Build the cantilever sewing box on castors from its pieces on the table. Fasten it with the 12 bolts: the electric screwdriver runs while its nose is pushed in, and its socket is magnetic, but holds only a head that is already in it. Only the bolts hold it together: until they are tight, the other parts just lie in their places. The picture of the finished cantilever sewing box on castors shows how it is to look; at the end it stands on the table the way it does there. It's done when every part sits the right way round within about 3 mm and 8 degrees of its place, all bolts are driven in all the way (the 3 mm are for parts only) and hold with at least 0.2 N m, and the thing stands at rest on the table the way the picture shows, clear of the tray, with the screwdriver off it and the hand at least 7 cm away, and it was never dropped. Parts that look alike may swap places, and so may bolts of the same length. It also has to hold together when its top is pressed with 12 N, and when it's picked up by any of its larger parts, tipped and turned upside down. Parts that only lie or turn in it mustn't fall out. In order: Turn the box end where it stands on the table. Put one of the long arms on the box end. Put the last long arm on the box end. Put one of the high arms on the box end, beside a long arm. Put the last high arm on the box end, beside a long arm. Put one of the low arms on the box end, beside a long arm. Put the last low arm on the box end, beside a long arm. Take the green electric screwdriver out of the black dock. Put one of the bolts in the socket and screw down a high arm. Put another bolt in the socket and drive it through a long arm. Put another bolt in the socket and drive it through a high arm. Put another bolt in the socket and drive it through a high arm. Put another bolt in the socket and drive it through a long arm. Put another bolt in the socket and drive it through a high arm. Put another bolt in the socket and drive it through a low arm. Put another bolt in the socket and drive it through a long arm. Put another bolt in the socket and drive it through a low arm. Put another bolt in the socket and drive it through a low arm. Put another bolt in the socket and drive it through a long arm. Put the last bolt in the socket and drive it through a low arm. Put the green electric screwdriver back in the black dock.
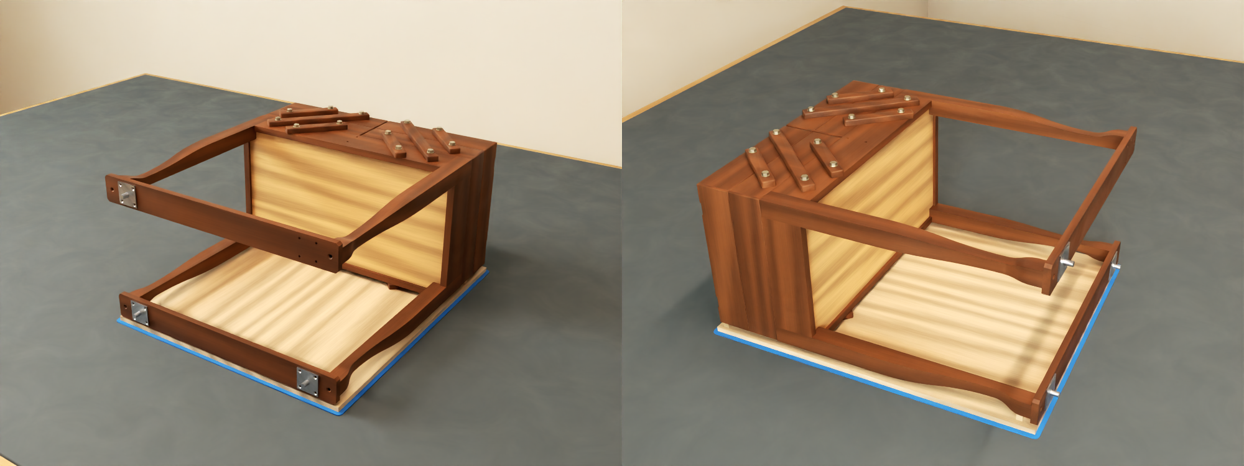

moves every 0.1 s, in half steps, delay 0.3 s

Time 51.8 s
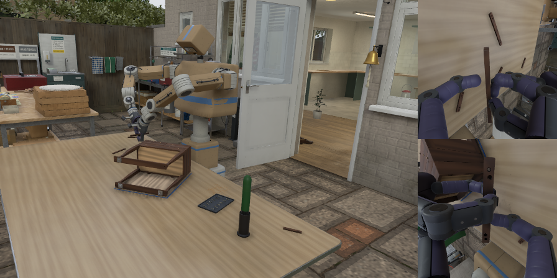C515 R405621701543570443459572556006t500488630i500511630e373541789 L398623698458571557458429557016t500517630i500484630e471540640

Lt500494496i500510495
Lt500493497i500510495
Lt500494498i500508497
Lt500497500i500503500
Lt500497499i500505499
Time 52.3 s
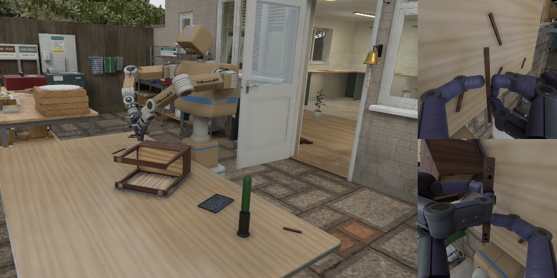C515 R405621701543570443459572556006t500488630i500510630e373541789 L398623698458571557458429557003t500511627i500492627e471539640

Lt500496498i500506497
Lt500494498i500508497
hold
hold
Lt500494497i500509495
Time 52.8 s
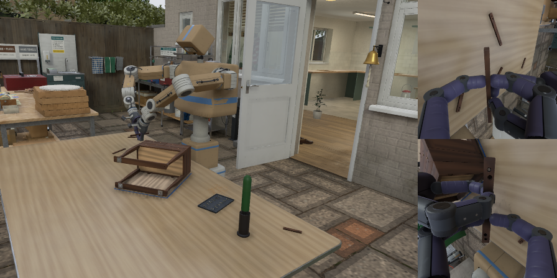C515 R405621701543570443459572557006t500488630i500511630e373541789 L398623698458571557458429557001t500510628i500492628e471539640

Li500510495
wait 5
Ri500493495
hold
hold
Rt500504498
Ri500494496
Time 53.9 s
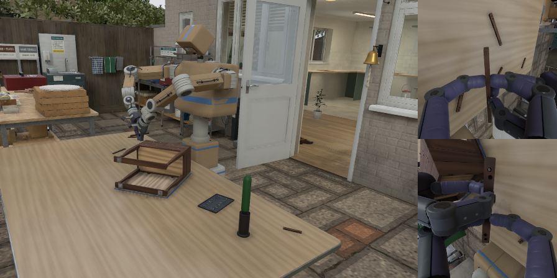C515 R405621701543570443459572557006t500488630i500511630e373541789 L398623698458571557458429557000t500509629i500492628e471539640

Rt500501499i500497498
Rt500499500i500501500
Rt500497500i500503500
Rt500495500i500505500
Rt500494500i500506500
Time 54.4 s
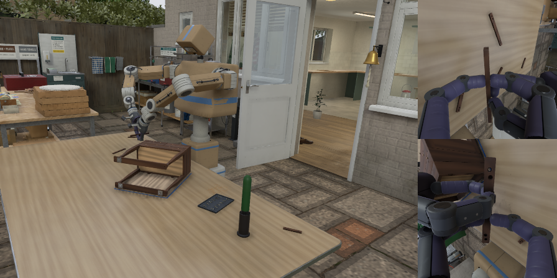C515 R405621701543570443459572557006t500488630i500511630e373541789 L398623698458571557458429557000t500509629i500492628e471539640

hold
Ri500503501
hold
R502496501
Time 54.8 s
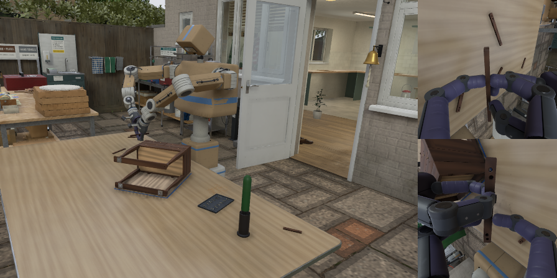C515 R405621701543570443459572556017t500483630i500516630e373541789 L398623698458571557458429557000t500509629i500492629e471540640

R498494503 L503498499
R497490505 L511504491
R497490508 L522510481498500499500
R497486508 L537488470495500497500e526492469
R495484511 L549450463491502496500
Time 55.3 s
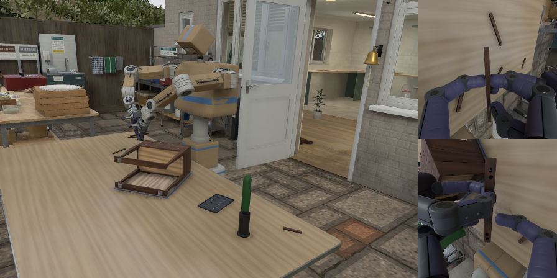C515 R404620701543570443459572556020t500481630i500518631e372540790 L398623698458571557458429557000t500509629i500492629e471540640

R494482513 L555426458489502495500
R493480514i500501500 L556420453488502492500
R492480516 L559422453490502490500
R490478518 L563428451488504489500
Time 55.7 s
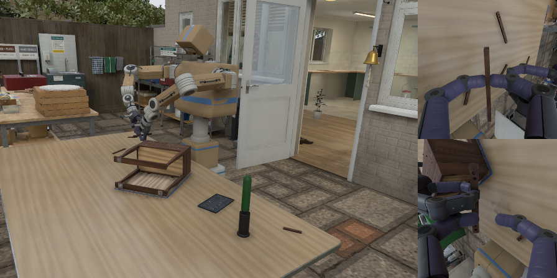C515 R403618703543570443459572557020t500481630i500518631e372538793 L406618692460574554457433560000t500509629i500492629e478532632

R490476518 L569446448487504491500
R490476518t500499501 L575464442487502491500
R490476518 L580482436488502489500e564478471
R489474517t500499500 L582492433488502489500
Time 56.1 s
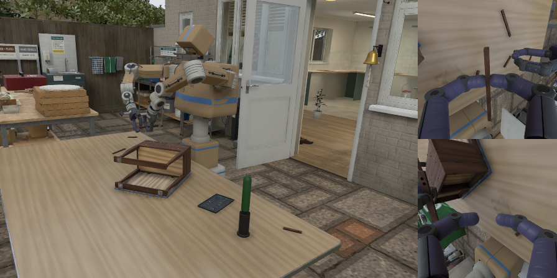C515 R401614706543570443459572557021t500481630i500519631e372536797 L418603681464580548454441566000t500509629i500492629e490517626

R489474517 L583496431487502491500e570496472
R490474518e502480516 L582496433488502492500e570502475
R490476518 L581494434490502490500e569506477
R489474519 L581494434488502489500e567508483
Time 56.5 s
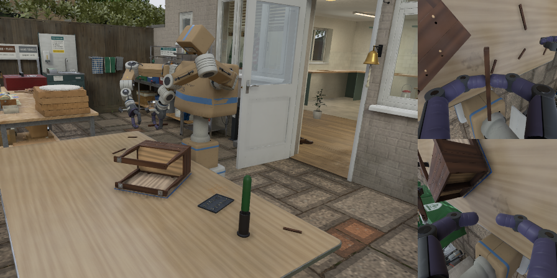C515 R398609710543570443459572557022t500480630i500519631e372532801 L434601668469586541451449571000t500509629i500492629e504514620

R488476518 L579498433487502491500
R488476518 L579498433487504491500e564512491
R489472517 L583498431488504489500
R492474516 L585500435488502489500
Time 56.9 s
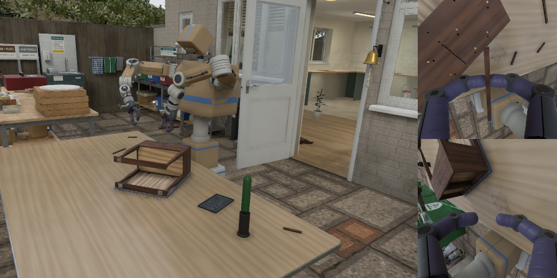C515 R396605713543570443459572556022t500480630i500519631e372529806 L450600654474591534450458575000t500509629i500492629e520515616

R492474516502500501500 L583498435487502491500e562516498
R492474516 L580498436487502491500
R489474517 L576516438486502488500
R489476517 L570538446486502488500
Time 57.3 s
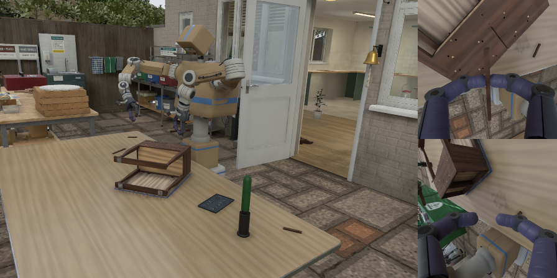C515 R393600717543570443459571557022t500480630i500519631e373526810 L467601640480594527449467579000t500509629i500493629e535518615

R489476517 L559562456486502488500
R491478513 L548576465487502491500e505538496
R491482513 L542586466487502491500
R492482512 L540586467487500491500e496542495
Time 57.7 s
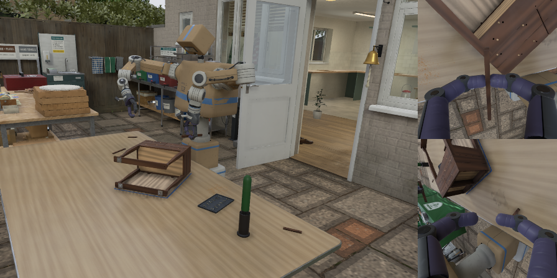C515 R390595720542571443459571557022t500480630i500519631e374524813 L482606627486597519448477582000t500509629i500493629e544523615

R495482511e503492507 L541588465487500491500
R495484511 L542586466486502493500e495544497
R497486508 L540582467486502493500
R499492509500500500500 L541586468487502491500
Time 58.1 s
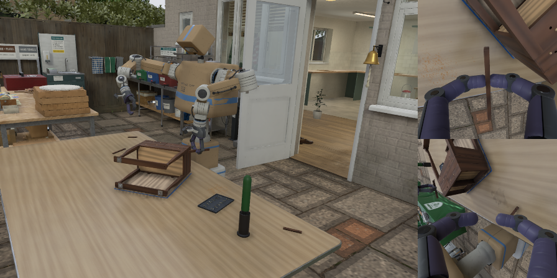C515 R389592722542571443458571557022t500480630i500519631e375523815 L489622621492599512448486584000t500509629i500493629e544530615

R498490506 L530578477489502495500
R497492508 L518570491
R498492506 L509552501496500499500
R498494506 L505536503
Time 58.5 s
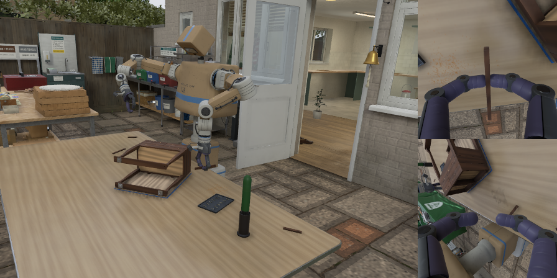C515 R388589723542571443458571557022t500480630i500519631e376522817 L499643612500600502449498586000t500509629i500493629e541539614

L502516504
hold
R501496503
hold
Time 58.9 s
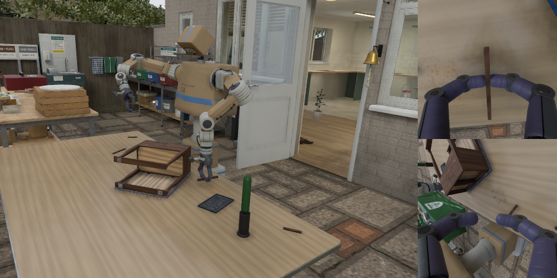C515 R387588724542571443458571557022t500480630i500519631e376521818 L501653611501600500449501586000t500509629i500493629e538543614

hold
hold
L500502500
L500512500
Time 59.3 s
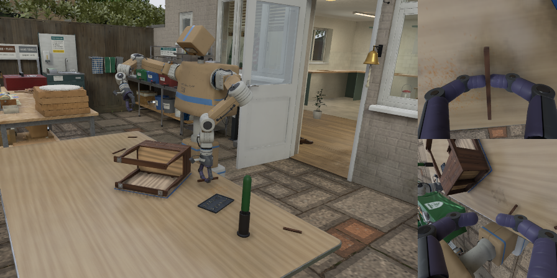C515 R387588724542571443458571557022t500480630i500519631e376521818 L501654612500600500449501586000t500509629i500493629e538543614

L502516501
L501514503
L501512503i500510494
L501510503t500494497i500509495
Lt500497499i500505498
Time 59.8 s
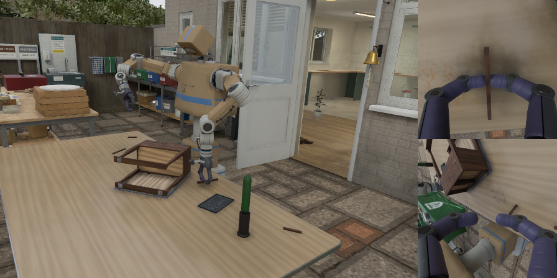C515 R387588724542571443458571557022t500480630i500519631e376521818 L501656611501600500449501586000t500509629i500493629e536545614

L501500503t500501500i500500501
Lt500502500i500498500
Lt500504499i500496499
Lt500504499i500496499
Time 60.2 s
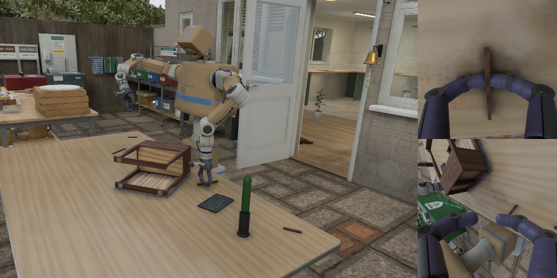C515 R387588724542571443458571557022t500480630i500519631e376521818 L501659612501600500449501586001t500510629i500492629e536546614

hold
Lt500502501i500497501
hold
L505496506t500504501i500494501
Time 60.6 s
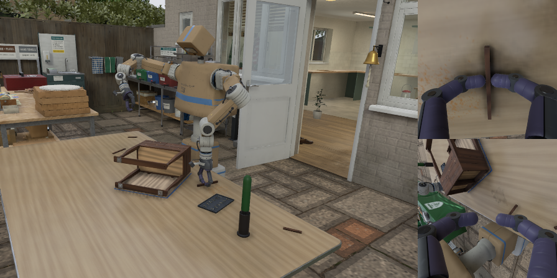C515 R387588724542571443458571557022t500480630i500519631e376521818 L501659612500600500449501586009t500514629i500488629e536546614

L511496512i500495501
L515496517
L512496518
L506496516
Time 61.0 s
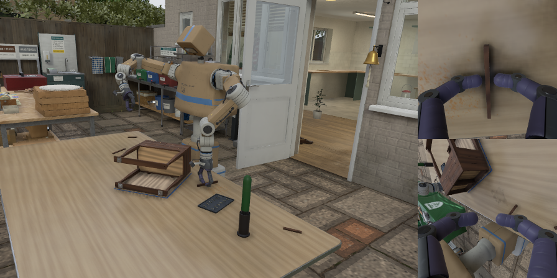C515 R387588724542571443458571557022t500480630i500519631e376521818 L501658613500600500449500586018t500518630i500483630e537546614

L500498514
L498498511
L496496509
L498492506
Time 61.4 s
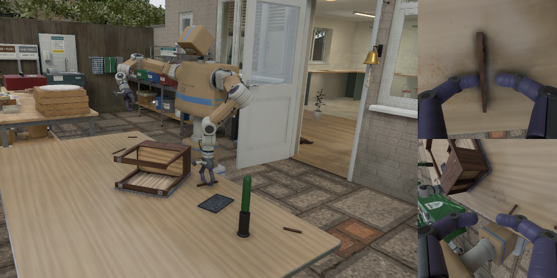C515 R387588724542571443458571557022t500480630i500519631e376521818 L503658616500600500449501586021t500519630i500482630e538546614

L499488502
L500484500
L503482499
L503486499
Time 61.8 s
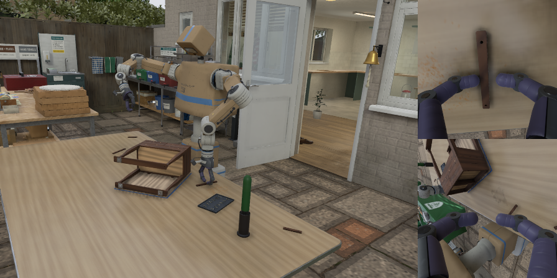C515 R387588724542571443458571557022t500480630i500519631e376521818 L502657617500600500449501586021t500519630i500482630e538546614

hold
L502496501
hold
hold
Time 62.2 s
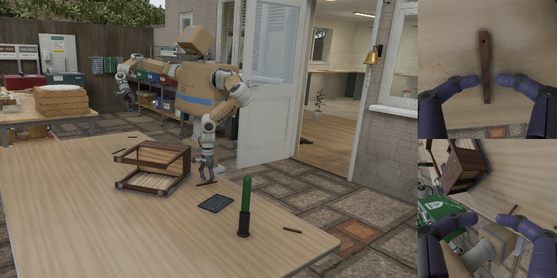C515 R387588724542571443458571557022t500480630i500519631e376521818 L502655616500600500449501586021t500519630i500482630e539545614

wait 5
L502502501
L504510501
L507512500
L507512500501500503500
L504510501
L502508501
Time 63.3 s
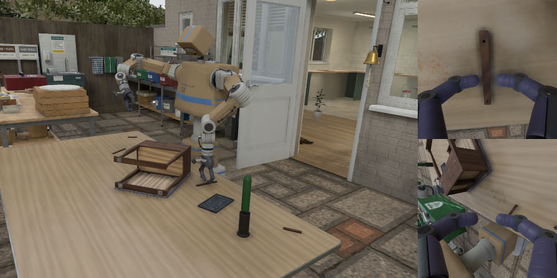C515 R387588724542571443458571557022t500480630i500519631e376521818 L503657616501600500449501586021t500519630i500482630e539545614

L500504500
L502504501
Lt500500501i500499501
hold
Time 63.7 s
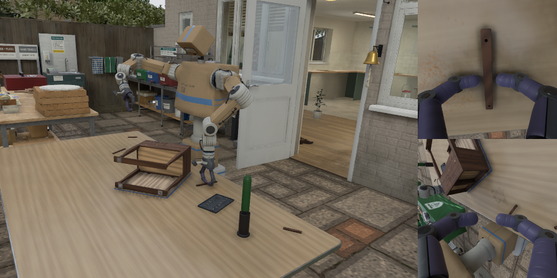C515 R387588724542571443458571557022t500480630i500519631e376521818 L503659616499600500449500586021t500519629i500482630e539546614

hold
Li500500502
Lt500500502
hold
L502502501t500501502i500499502
Lt500498502i500502502
Lt500499500i500503500
Lt500496498i500508497
Lt500493496i500512494
Lt500493497
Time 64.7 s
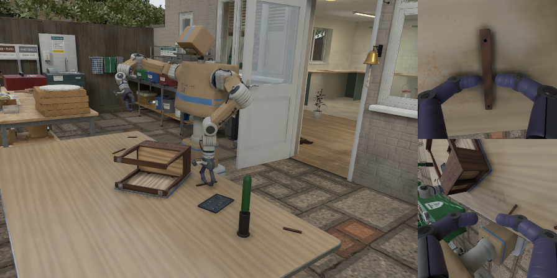C515 R387588724542571443458571557022t500480630i500519631e376521817 L503659616499600500449500586019t500518630i500482630e539546614

L502498501t500495499
Li500506498
Lt500495499i500507498
L502500501t500494498i500508497
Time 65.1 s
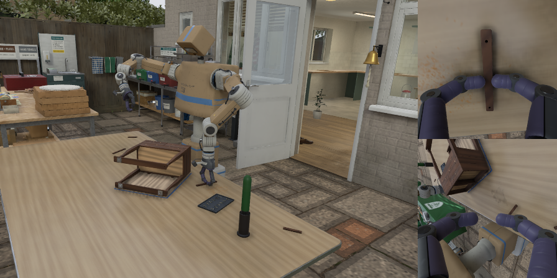C515 R387588724542571443458571557022t500480630i500519631e376521818 L503659616499600500449500586007t500513627i500489627e539547614

Li500509497
Li500509496
hold
Lt500494497
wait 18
L502500501
L502496501
L503494502
L503490502t500493497i500510495
L502486501
L499478502
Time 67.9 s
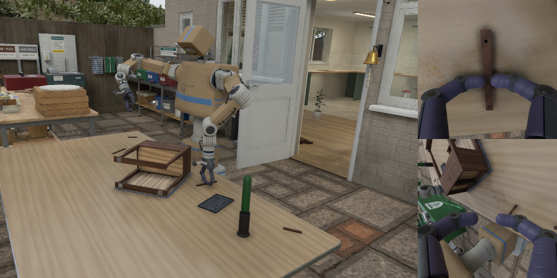C515 R387588724542571443458571557022t500480630i500519631e376521817 L503659616499600500449500586006t500512628i500489629e539546614

L498470503i500511494
L499458502t500493496
L496446502
L491432506
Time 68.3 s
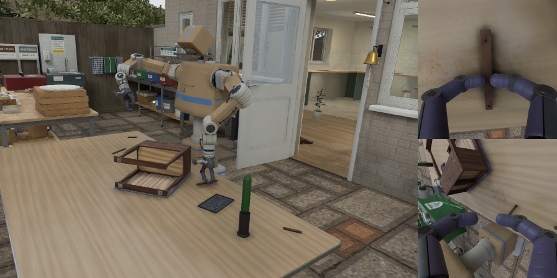C515 R387588724542571443458571557022t500480630i500519631e376521818 L503656616499600500449500586006t500512629i500489629e541544614

L486424510
L480422511
L478422511
L478420511e483466496
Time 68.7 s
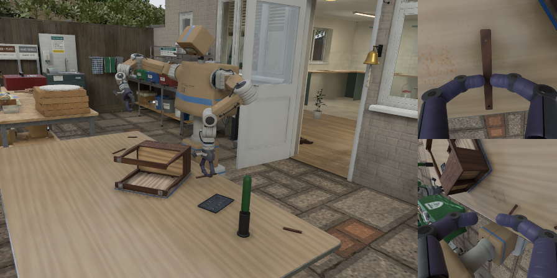C515 R387588724542571443458571557022t500480630i500519631e376521818 L502644617499600500449500586006t500512629i500489629e545540615

L477420513499498497500
L474420516
L476422518
L475418515e478456500
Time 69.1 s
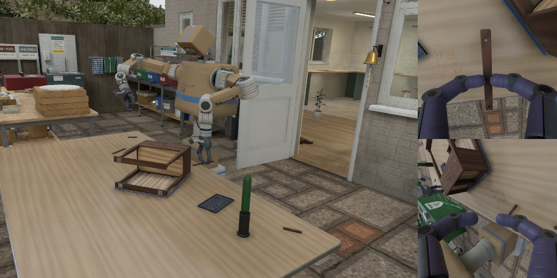C515 R387588724542571443458571557022t500480630i500519631e376520817 L497628619499600500449500586006t500512629i500489629e545533615

L477418513e473442504
L474422514e469436506
L463432519e457436507
L448458527
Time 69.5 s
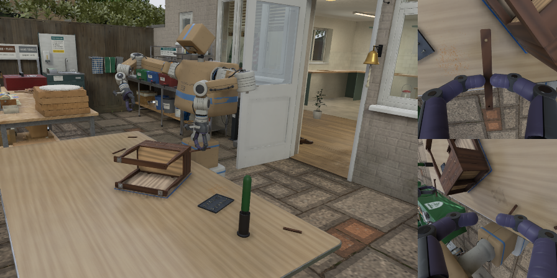C515 R387588724542571443458571557022t500480630i500519631e376521817 L492612622499600499448500586005t500512629i500490629e541525615

L433482534
L427494540
L427496540
R503498502 L427498540e414482516
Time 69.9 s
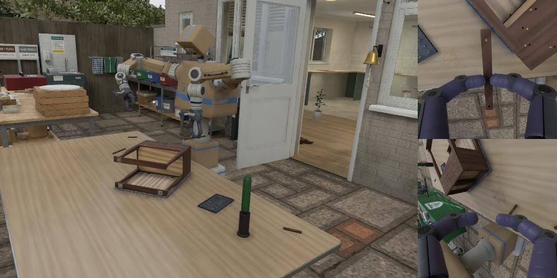C515 R387588724542571443458571557022t500480630i500519631e376521817 L485601625500600499448501586005t500512629i500490629e535516616

L425498539
L426496534
L426498534
L429500537
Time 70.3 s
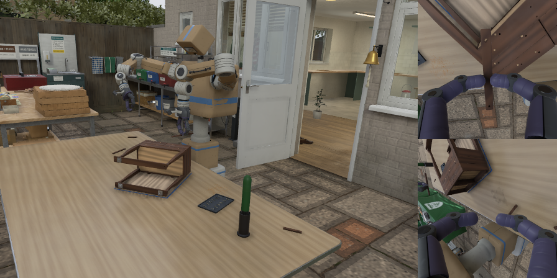C515 R387588724542571443458571557022t500480630i500519631e376521817 L467601634501600499448501586005t500512629i500490629e512511619

L428504538
L428508538
L431514538
L433520534
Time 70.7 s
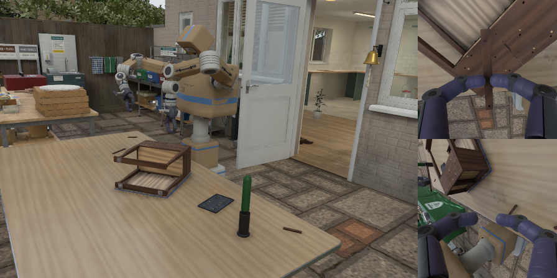C515 R387588724542571443458571557022t500480630i500519631e376521817 L451601641501600500448501586005t500512629i500490629e496511625

L438528531
L457542521
L475550512
L491544503
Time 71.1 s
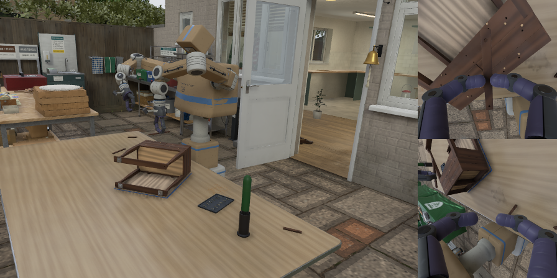C515 R387588724542571443458571557022t500480630i500519631e376521818 L436605648501600500448500586005t500512629i500490629e482515633

L500528500499500502500
L504512498
hold
hold
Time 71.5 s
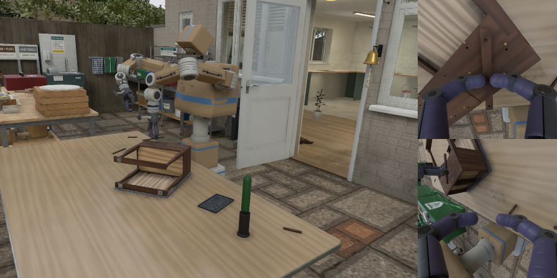C515 R387588724542570443458571557022t500480630i500519631e376521818 L431614651501600500448501586005t500512629i500490629e477521636

hold
hold
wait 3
L502502501499500502500
L502506501498500503500
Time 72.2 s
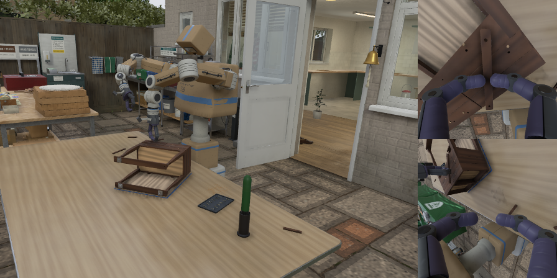C515 R387588724542570443459571557022t500480630i500519631e376521818 L431615650500600499448501586005t500512629i500490629e477521635

L502508501499502504500
L503506499499502504500
L503504499
L502502501
L502502501
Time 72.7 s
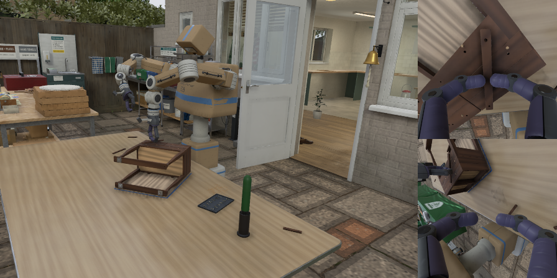C515 R387588725542570443459571557022t500480630i500519631e376521818 L430617651498600499449500586005t500512629i500490629e477522635

L503502499
L504502501
hold
L503502502
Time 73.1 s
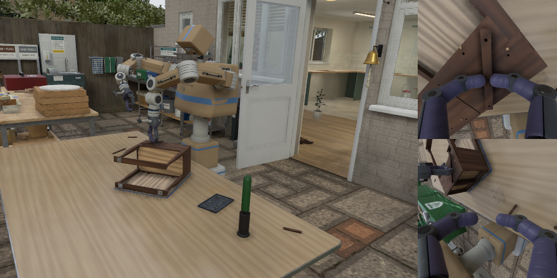C515 R387588725542570443458571557022t500480630i500519631e376521818 L430618651497600498449500586005t500512629i500490629e477523635

hold
L503502499
hold
Li500510495
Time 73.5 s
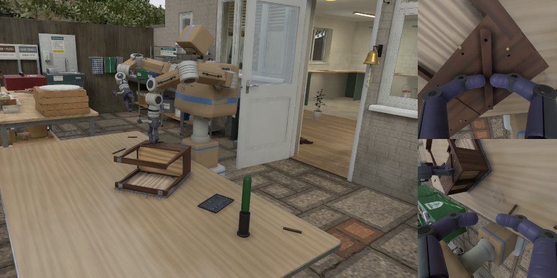C515 R387588724542570443458571557022t500480630i500519631e376521818 L430619651497600498449500586005t500512629i500490629e477523635

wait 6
Lt500496498i500506497
Lt500499500i500501500
Lt500502500i500498500
Lt500504500i500496500
Lt500505500i500496500
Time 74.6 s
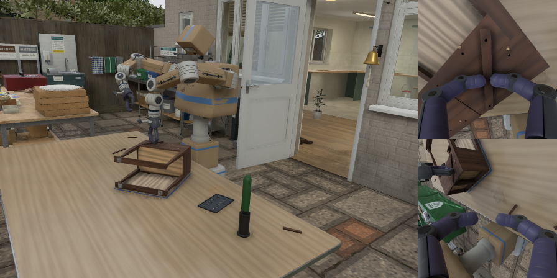C515 R387588725542570443458571557022t500480630i500519631e376521817 L430619651497600498449500586005t500512629i500490629e477523635

hold
Lt500502500i500498501
Lt500501501i500498502
L504492501
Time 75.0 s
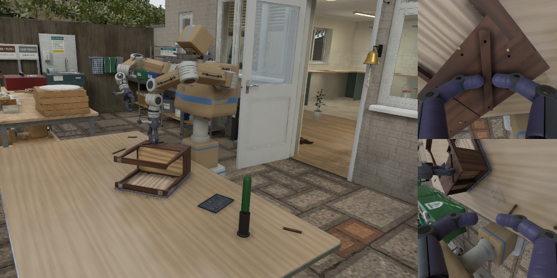C515 R386588724542570443459571557022t500480630i500519631e376521818 L430619651497600498449500586013t500516629i500486629e477523635

L503480502i500498501
L502468501t500502500i500497500
L502458501
L502454501t500502500i500497500
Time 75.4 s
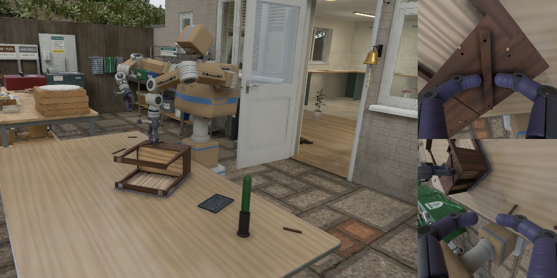C515 R387588724542570443459571557022t500480630i500519631e376521818 L430618651497600498449500586017t500517630i500484630e477522635

L502458501
L502470501
L503484499
hold
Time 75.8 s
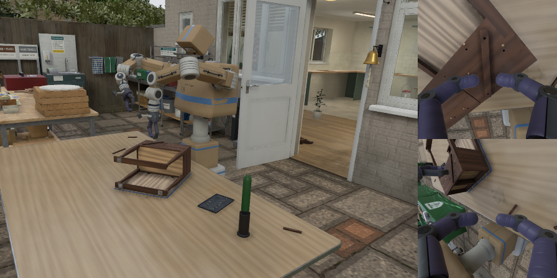C515 R387588725542570443458571557022t500480630i500519631e376521818 L430609651497600498449500586022t500520630i500481631e479517635

hold
hold
hold
hold
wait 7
